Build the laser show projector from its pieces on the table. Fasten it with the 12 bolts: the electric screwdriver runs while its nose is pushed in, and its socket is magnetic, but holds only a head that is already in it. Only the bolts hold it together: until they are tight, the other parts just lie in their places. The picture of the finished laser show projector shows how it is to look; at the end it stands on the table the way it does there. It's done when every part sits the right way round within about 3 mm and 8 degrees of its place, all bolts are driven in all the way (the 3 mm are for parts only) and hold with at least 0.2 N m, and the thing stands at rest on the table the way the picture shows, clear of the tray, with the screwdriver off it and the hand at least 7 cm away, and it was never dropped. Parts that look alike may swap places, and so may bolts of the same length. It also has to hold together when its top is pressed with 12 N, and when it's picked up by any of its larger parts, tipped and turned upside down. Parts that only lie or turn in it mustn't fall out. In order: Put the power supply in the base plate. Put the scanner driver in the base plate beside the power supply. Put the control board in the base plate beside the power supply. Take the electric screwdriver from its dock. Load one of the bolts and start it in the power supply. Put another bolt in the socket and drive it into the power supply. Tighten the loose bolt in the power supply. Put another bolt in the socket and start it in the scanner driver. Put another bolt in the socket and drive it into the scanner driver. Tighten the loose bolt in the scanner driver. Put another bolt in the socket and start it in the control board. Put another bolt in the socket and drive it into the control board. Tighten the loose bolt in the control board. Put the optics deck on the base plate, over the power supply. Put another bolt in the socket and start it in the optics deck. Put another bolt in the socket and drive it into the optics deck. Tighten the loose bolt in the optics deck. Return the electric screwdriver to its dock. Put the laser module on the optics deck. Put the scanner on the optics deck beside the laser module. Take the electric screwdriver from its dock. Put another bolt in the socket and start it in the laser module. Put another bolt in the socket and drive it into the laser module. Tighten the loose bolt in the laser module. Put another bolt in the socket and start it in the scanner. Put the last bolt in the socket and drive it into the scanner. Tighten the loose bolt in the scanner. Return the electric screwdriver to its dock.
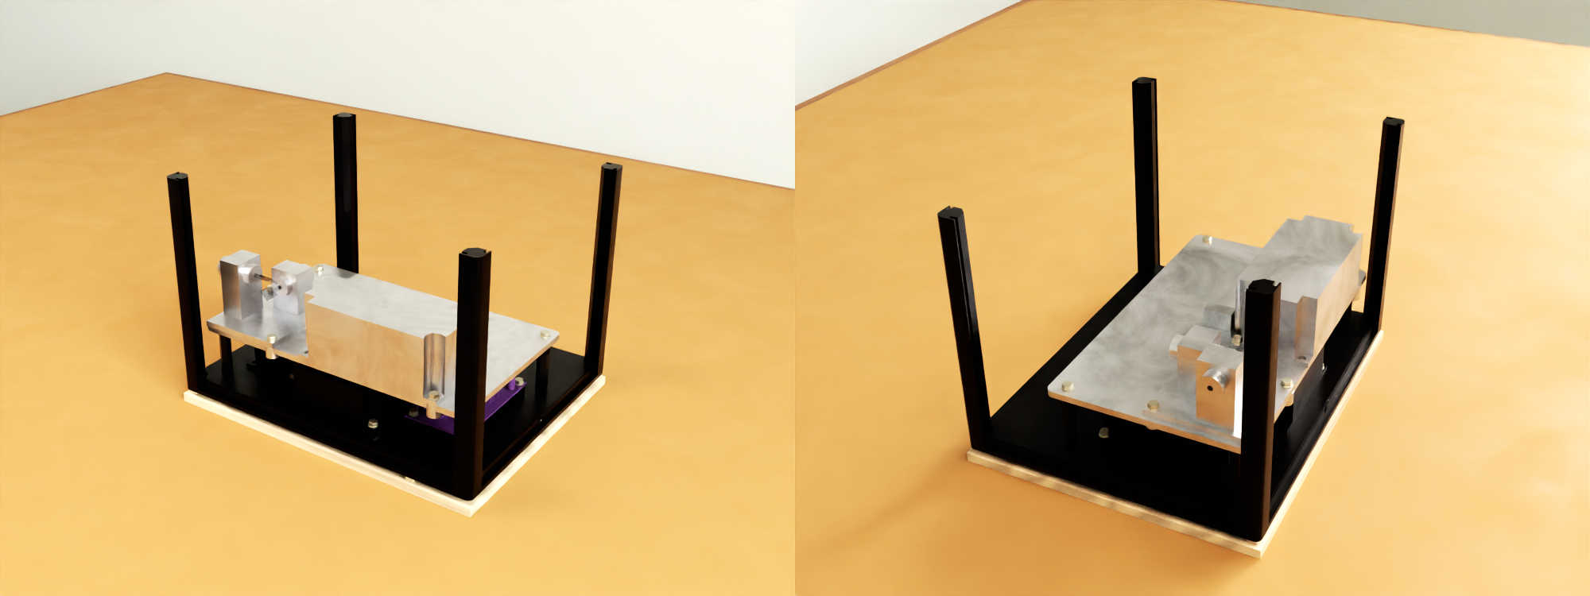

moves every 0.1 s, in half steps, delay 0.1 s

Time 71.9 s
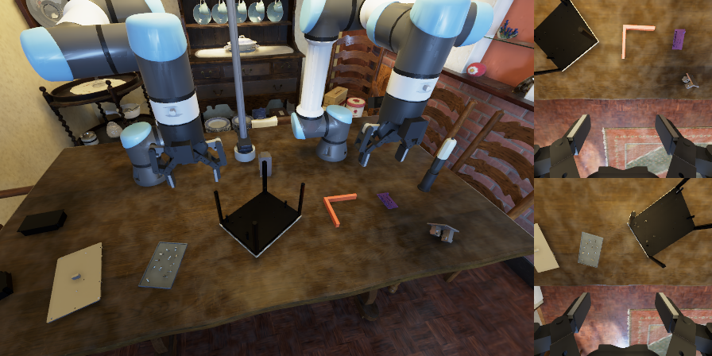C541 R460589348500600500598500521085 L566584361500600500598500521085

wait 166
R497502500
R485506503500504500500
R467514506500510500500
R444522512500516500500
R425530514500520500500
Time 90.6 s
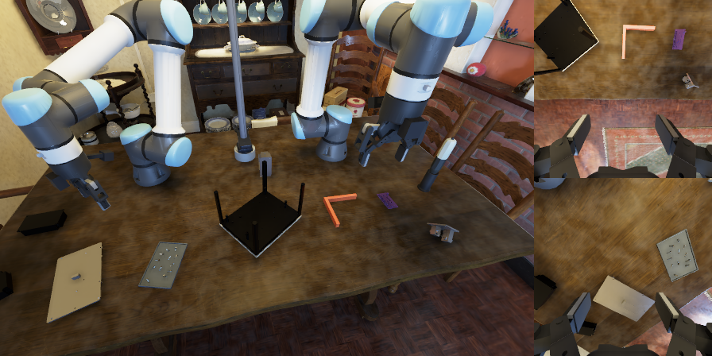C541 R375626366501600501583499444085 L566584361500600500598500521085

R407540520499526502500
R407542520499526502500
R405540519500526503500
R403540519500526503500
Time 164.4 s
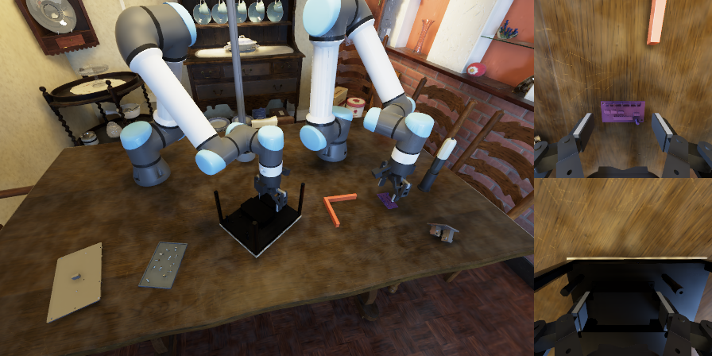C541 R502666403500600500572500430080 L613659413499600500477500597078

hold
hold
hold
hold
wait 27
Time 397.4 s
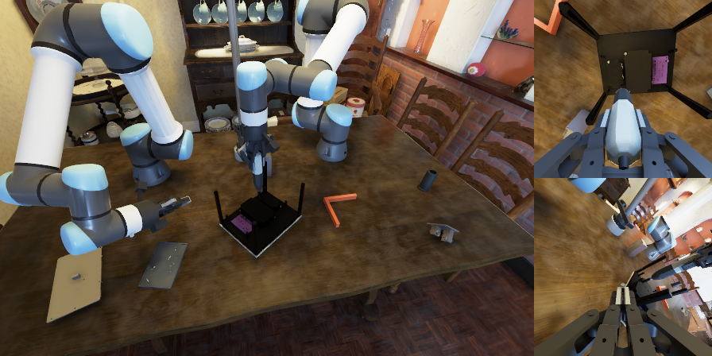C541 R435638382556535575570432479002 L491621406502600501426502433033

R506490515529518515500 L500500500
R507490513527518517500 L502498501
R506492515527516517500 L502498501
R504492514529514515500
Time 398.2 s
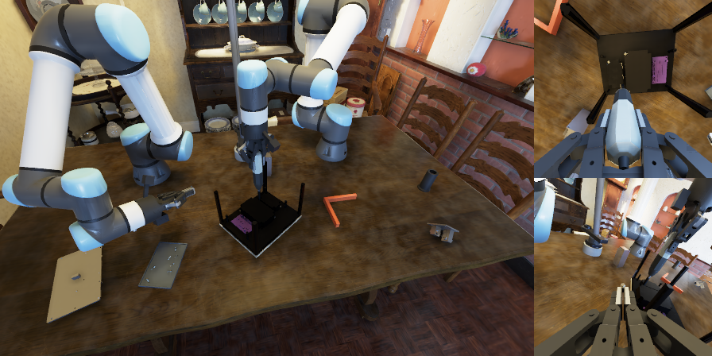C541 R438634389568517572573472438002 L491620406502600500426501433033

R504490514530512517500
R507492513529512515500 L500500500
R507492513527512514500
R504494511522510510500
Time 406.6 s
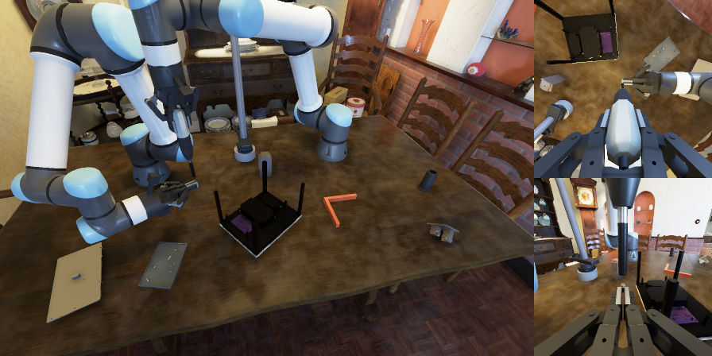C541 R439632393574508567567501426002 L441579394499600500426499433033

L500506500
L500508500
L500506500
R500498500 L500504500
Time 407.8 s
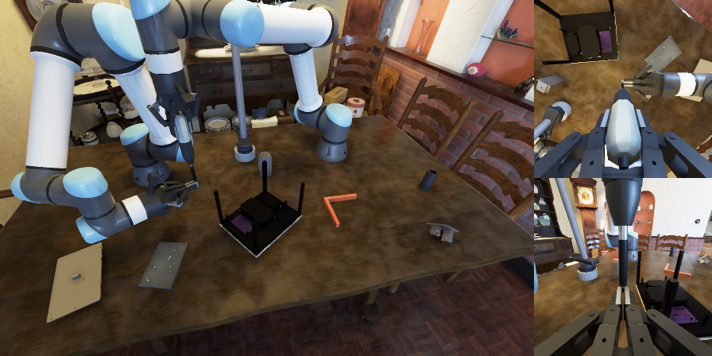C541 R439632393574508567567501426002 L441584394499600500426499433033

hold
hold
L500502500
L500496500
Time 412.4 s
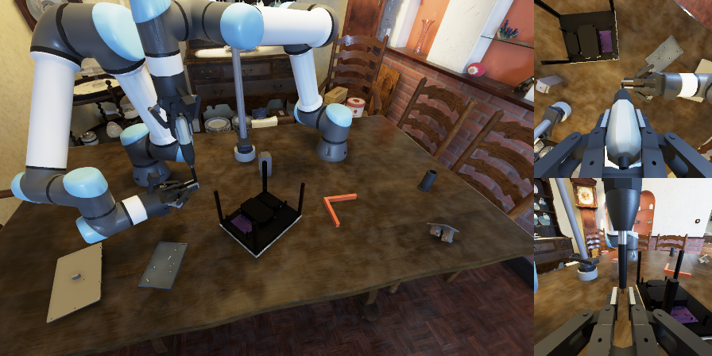C541 R439632393574508567567501426013 L442584394499600500426499433032

R484500487 L501484498
R476504476497498500500 L508484499
R469508465493496502497 L518490497
R470512463486492504500 L532506495
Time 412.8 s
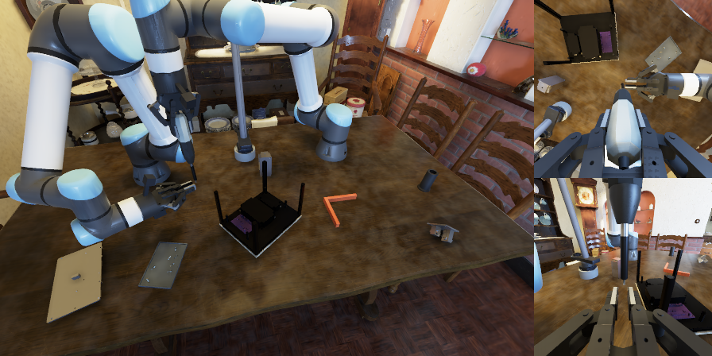C541 R436633389573509567568500426013 L443582394499600500426499432032

R478514467478488508500 L548528495
R489518473473486511500 L560548492
R494520475470484512500 L569558491
R497522475468482511500 L569562491
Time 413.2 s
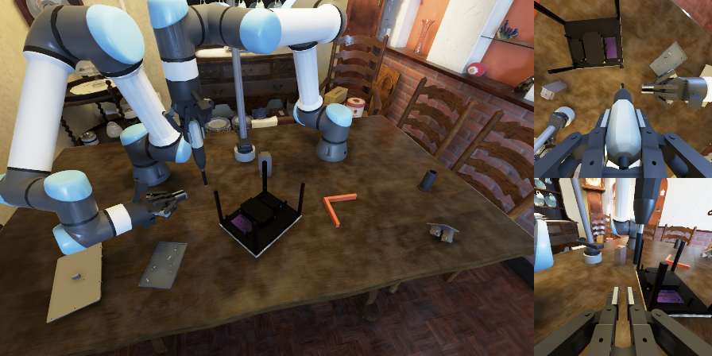C541 R431636382566525571574493433010 L453590392499600500426499433032

R497522475467482512500 L570564492
R496522476469484513500 L567562493498500499500
R496520476468484511500 L562556493
R496520476468484511500 L549550493
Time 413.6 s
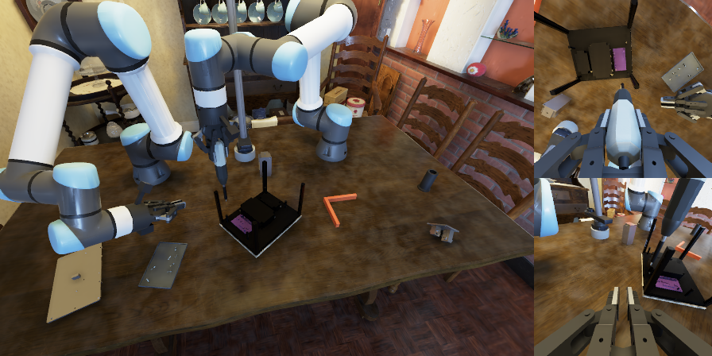C541 R430641377554546570583485446010 L468604390498600500426499433032

R497520475467484512500 L535542495
R497520475469484513500 L518526497
R497520475467482512500 L508514499
R497520475467482512500 L502506501
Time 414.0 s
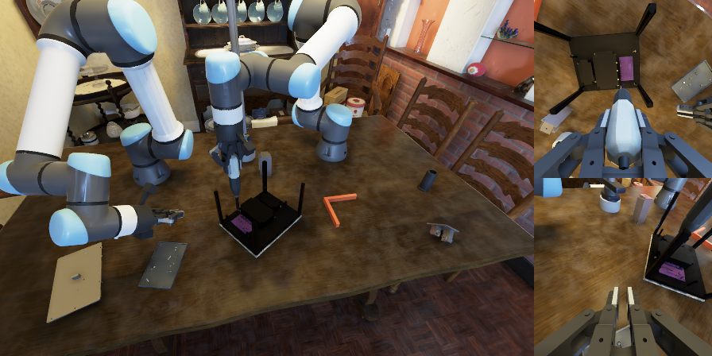C541 R430646371541566563590482461010 L475613389499600499426499433032

R497520475467484512500
R494520475467484512500 L498498499
R496520476468484511500
R496520476468484511500
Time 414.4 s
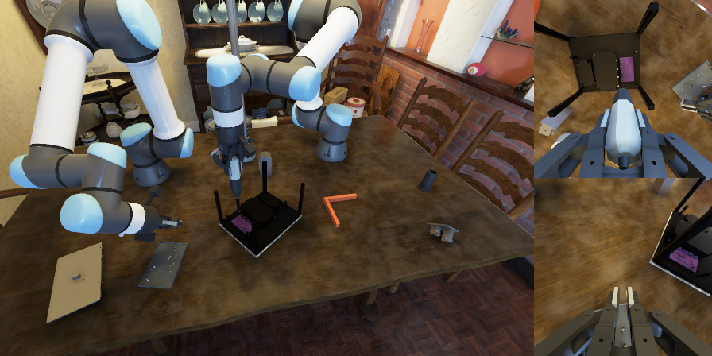C541 R429650365527582550596482478010 L475614389499600500426499433032

R496520473467484512500
R496520473467484512500
R497520475467482512500
R496520476468484511500
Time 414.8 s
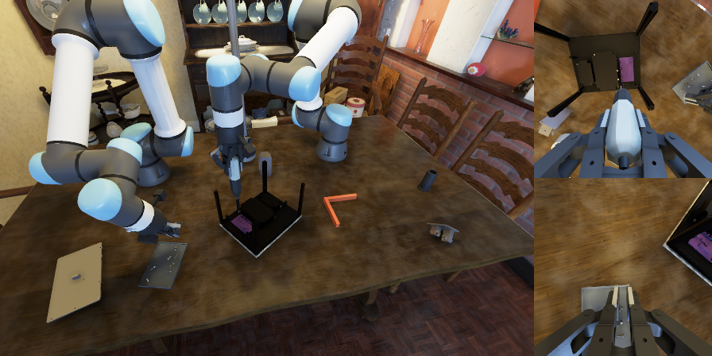C541 R428655360515593532599487493010 L475613389499600500426499433032

R497520475467484512500
R497518475468484511500
R498518478470484512500
R497514482475488508500
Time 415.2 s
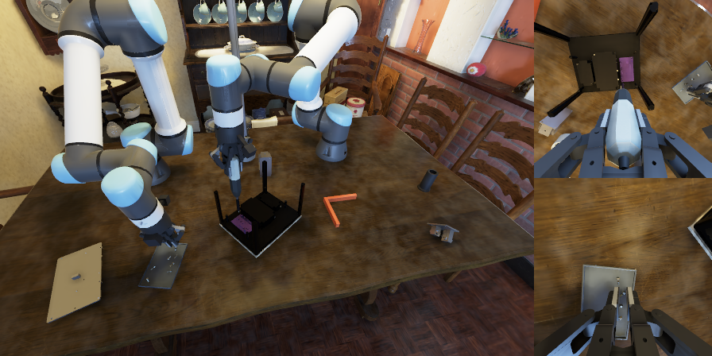C541 R427658354504599512600495508010 L475613389499600500426499433032

R499510489482490506500
R499506494489494504500
hold
hold
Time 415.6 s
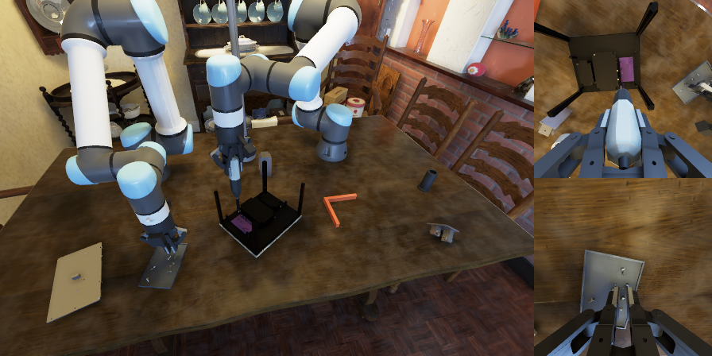C541 R427660351500600501599500514010 L475613389499600500426499433032

hold
hold
hold
hold
hold
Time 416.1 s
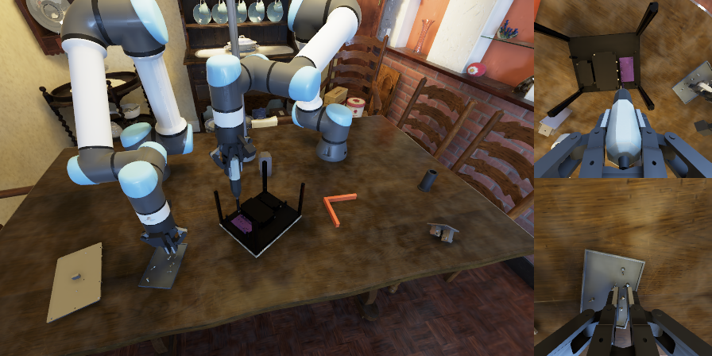C541 R427660352500600500599500514010 L475613389499600500426499433032

hold
hold
hold
hold
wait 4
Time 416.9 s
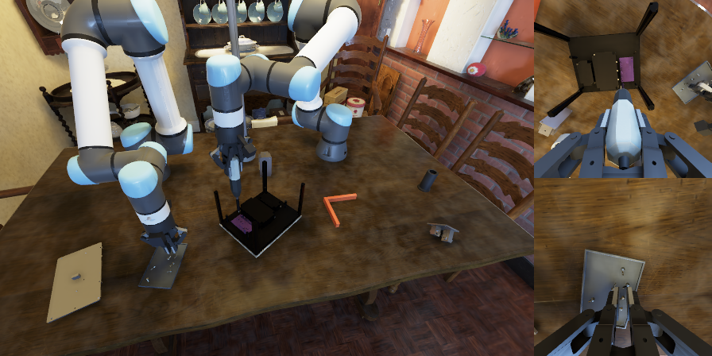C541 R427660352500600500599500514010 L475613389499600500426499433032

hold
hold
hold
hold
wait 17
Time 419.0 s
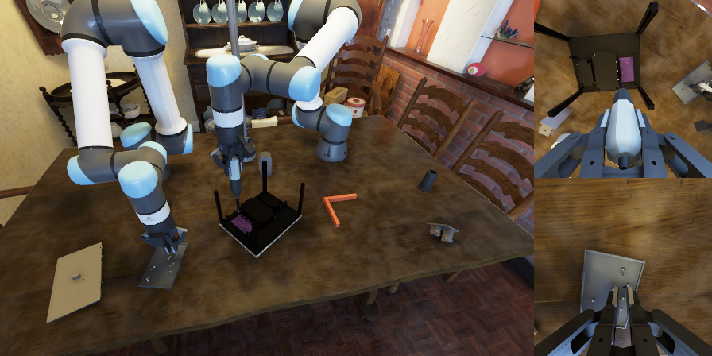C541 R427660352500600500599500514010 L475613389499600500426499433032

hold
hold
hold
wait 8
R499502502496500499500 L501500498
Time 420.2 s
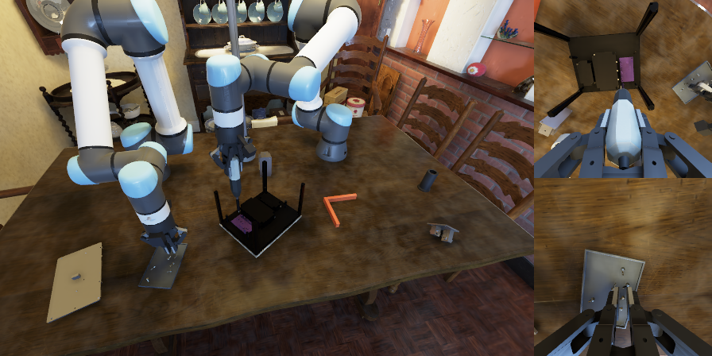C541 R427660352500600500599500514010 L475613389499600500426499433032

R499504502488500498500 L504502495
R499508507480500497500 L505506494
R500510510473500496500 L505506494
R498512512468500495500 L503506497
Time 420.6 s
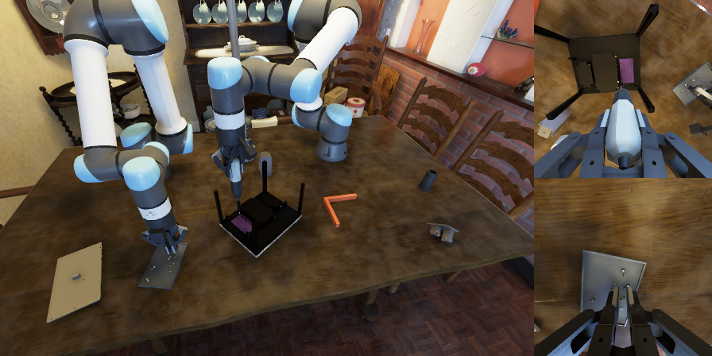C541 R427662353502599487599500514010 L476615388499600500426499433032

R497512513467500496500 L501504498
R498510512470500496500 L500504500
R498510509475500496500 L500504500
R498510506484500497500 L500504500
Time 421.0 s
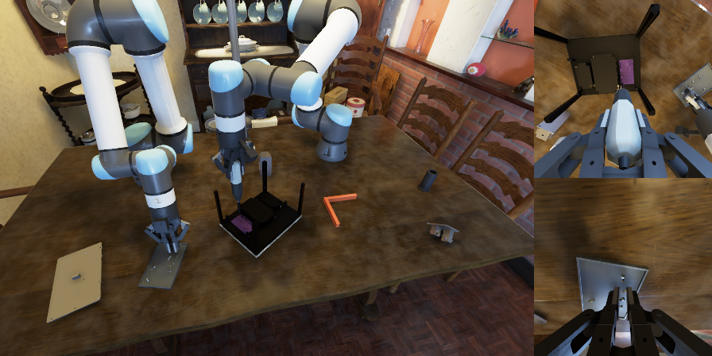C541 R426664355505593465599500514010 L476617388499600500426499433032

R499510502 L500502500
R500510500 L500502500
R500510500
R500508500
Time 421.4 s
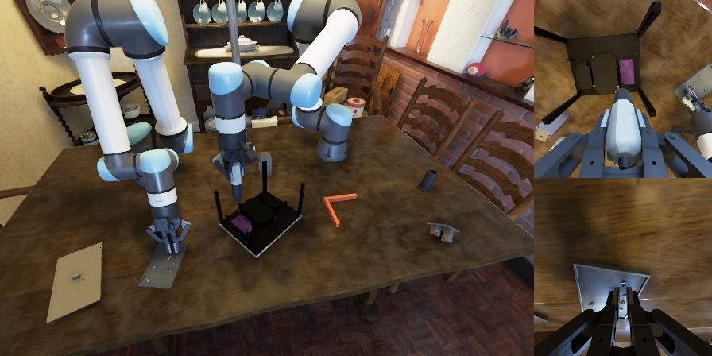C541 R426666355505593463599500514010 L476617388499600500426499433032

hold
R500502500
hold
R500502500500500500503
R500500500500500500503
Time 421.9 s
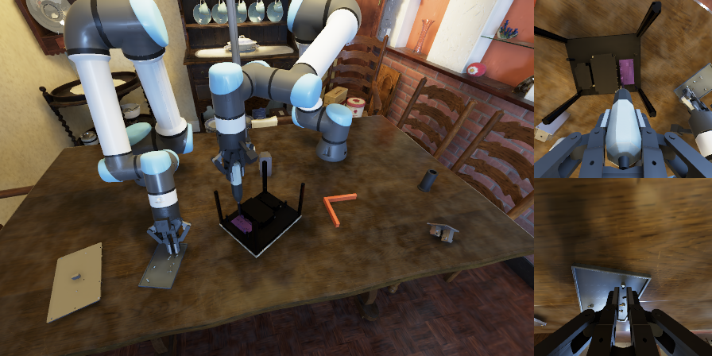C541 R426667355505593463599500514010 L476617388499600500426499433032

R500500500500500500494
hold
hold
R499500502
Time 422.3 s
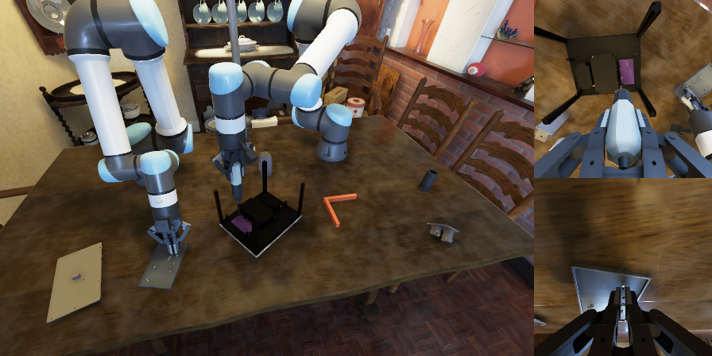C541 R426667355505593463599500514006 L476617388499600500426499433032

R499500504
R499500507
R501500506504500501500
R500500503513500503500
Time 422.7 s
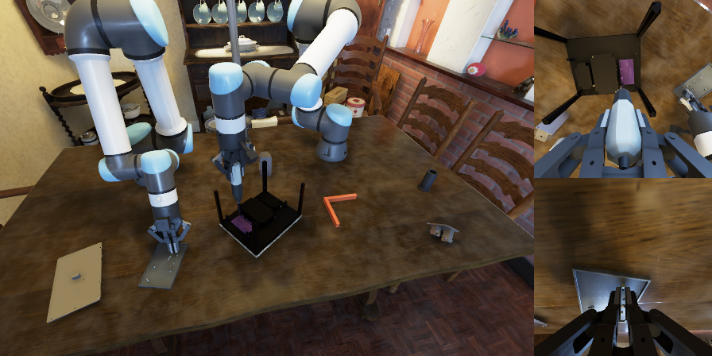C541 R426667356505593464599500514006 L476617388499600500426499433032

R500502500520500503500
R500502497526500503500
R500502497527500504500
R501502498526500503500
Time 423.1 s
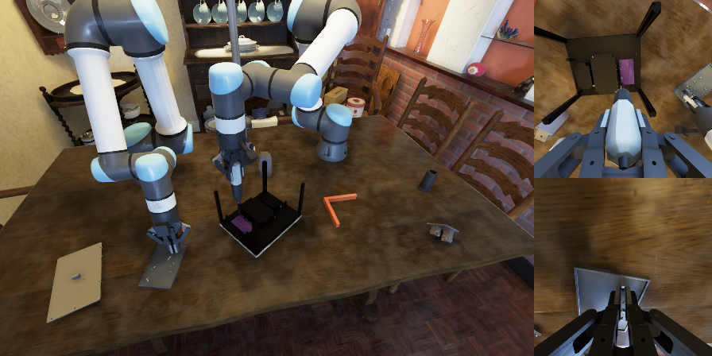C541 R426667356502598481599500514006 L476617388499600500426499433032

R501502498526500503500
R501502498520500503500
R500500497514500501500
R500502500507500501500
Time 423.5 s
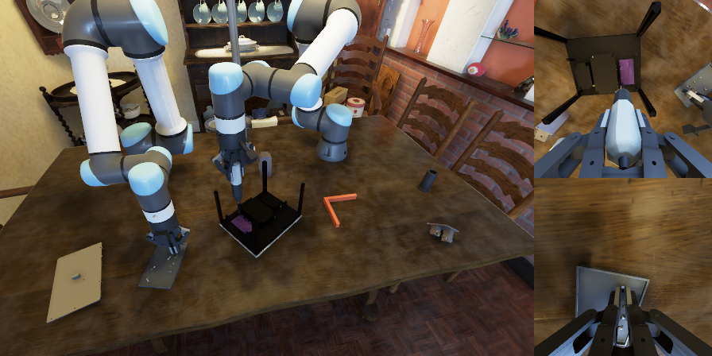C541 R426668356501600497599500514006 L476617388499600500426499433032

hold
R500502500
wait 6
R500500500
R500500500500500500495 L500498500
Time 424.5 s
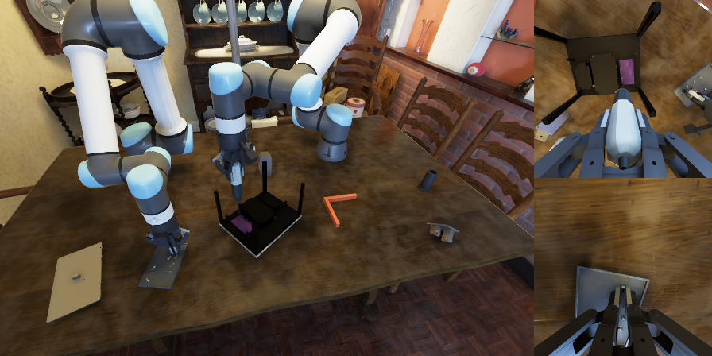C541 R426668356500600498599500514005 L476617388499600500426499433032

L500500500
R501494498 L500502500
R501500498 L500506500
L500506500
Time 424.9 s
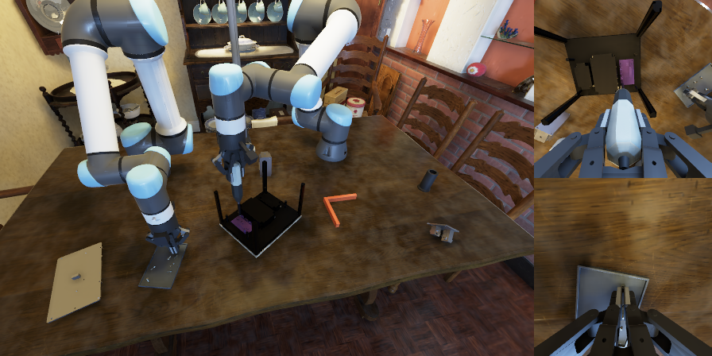C541 R426667356500600498599500514002 L476618388499600500426499433032

L500504500
L500506500
hold
hold
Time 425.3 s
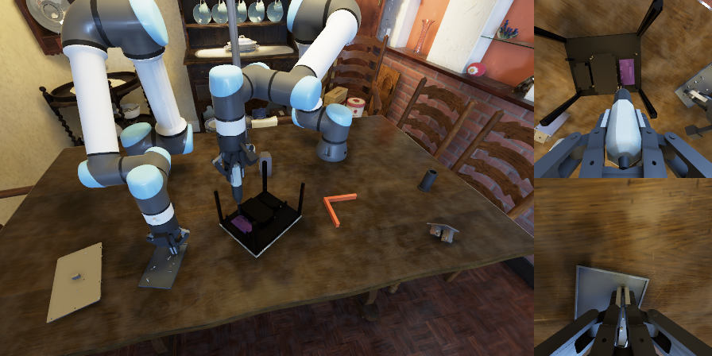C541 R426668356500600498599500514002 L476619388499600500426499433032

R500498500
R500492500
R500482500
R500474500 L502506501
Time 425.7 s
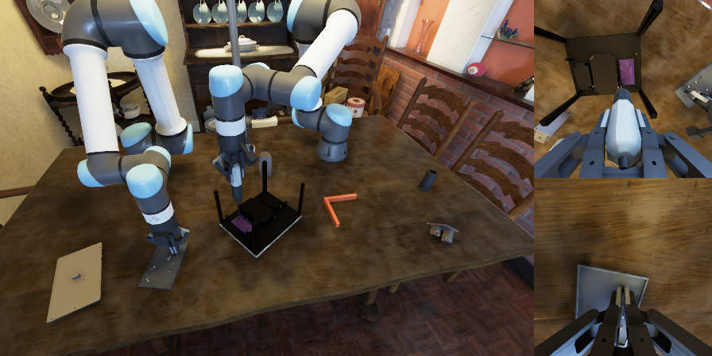C541 R426666356500600498599500514002 L476619388499600500426499433032

R500466500
R500468500
R500484500
L500506500
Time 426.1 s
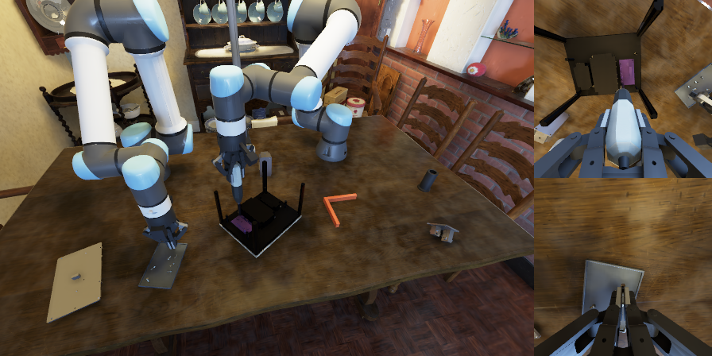C541 R426660356500600497599500514002 L476619388499600500426499433032

hold
hold
hold
hold
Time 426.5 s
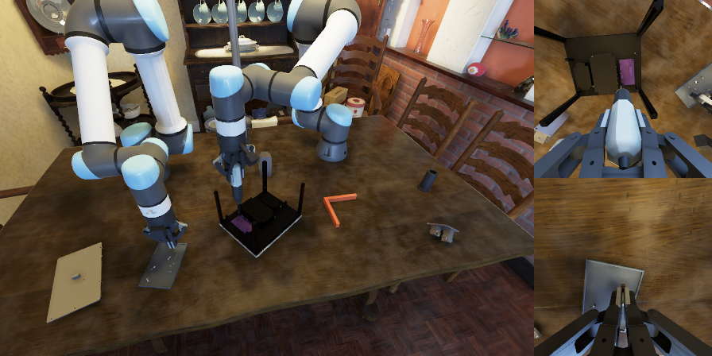C541 R426660356500600498599500514002 L476619388499600500426499433032

hold
hold
hold
hold
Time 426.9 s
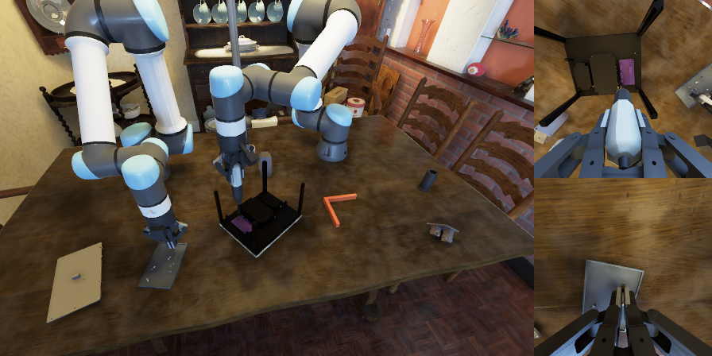C541 R426660356500600498599500514002 L476619388499600500426499433032

hold
hold
hold
hold
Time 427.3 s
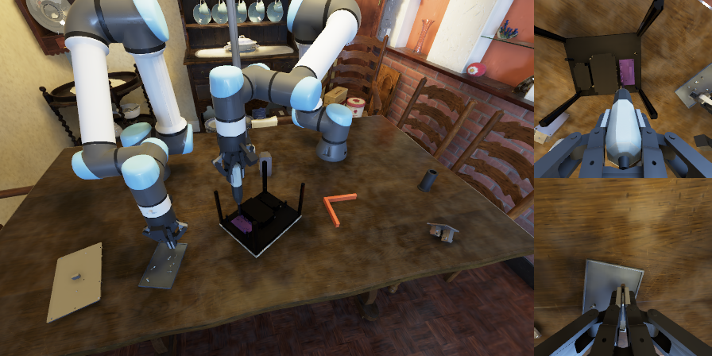C541 R426660356500600498599500514002 L476619388499600500426499433032

hold
hold
hold
hold
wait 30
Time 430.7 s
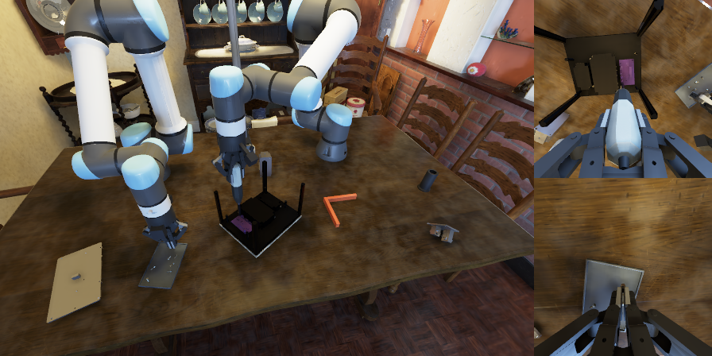C541 R426660356500600498599500514002 L476619388499600500426499433032

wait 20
R500498503503502500500 L500502500
R502496507507504498500 L500498500
R504490514515508494500 L499490502
R507486521523512490500 L496478502
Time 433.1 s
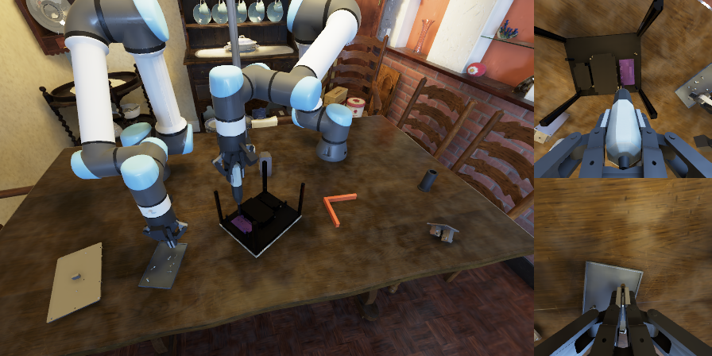C541 R427660357501600501599498512002 L476619388499600500426499433032

R508482525529514490500 L486456502
R507480526532516489500 L472440503
R509480528533516488500 L455430508
R509480528533516488500 L441424509
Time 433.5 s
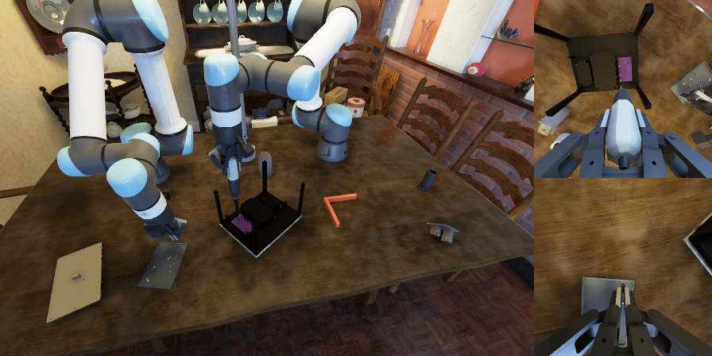C541 R428655363511597523599489498002 L470607389499600499426499433032

R510480529533516488500 L433420510
R510480529533518488500 L434420511
R509480528536518488500 L434422511
R509480528536516488500 L433422510
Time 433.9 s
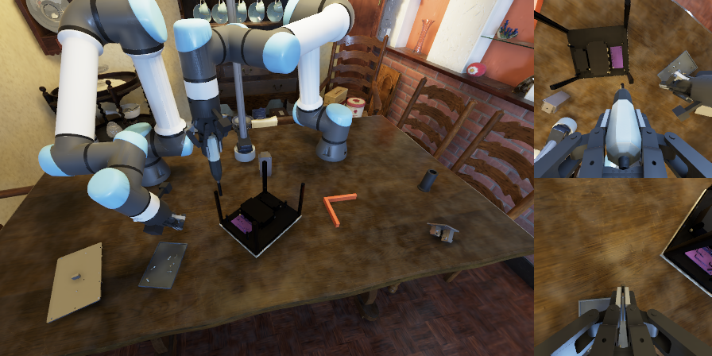C541 R430651369522589541597483484002 L457592391499600499426499433032

R509480528533516488500 L436428510
R510480529533516488500 L440436511
R510480526533516488500 L454460509
R510480526534518486500 L471486505
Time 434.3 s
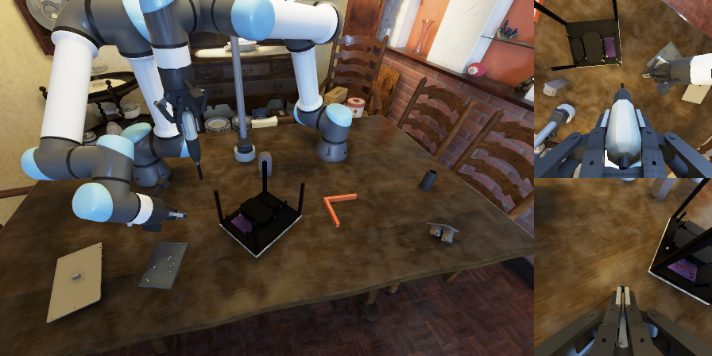C541 R433646375536573558592481466002 L443577394499600499426499433032

R509478528534518486500 L483502502
R509478528534516486500 L494510501
R510480526533516488500 L500506500
R510480526533516488500
